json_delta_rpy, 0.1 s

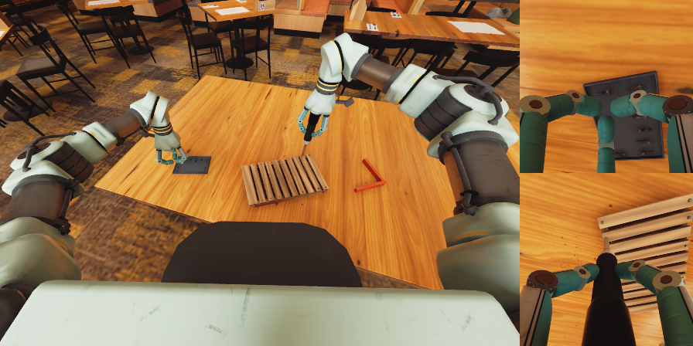R 600 -172 179, -1 5 -100, -87 50 3, 22, tips 0 -17 146, 17 10 146, -18 10 146. L 552 363 44, -11 9 -99, 95 30 -8, 12, tips 0 14 132, 12 -7 133, -12 -7 132. Base. Camera 100 3 599, 58 1 -81, 2 -100 0

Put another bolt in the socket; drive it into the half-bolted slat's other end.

{"right": {"position": {"x": 0.0, "y": -0.5, "z": 0.5}, "grip": 0.05}}
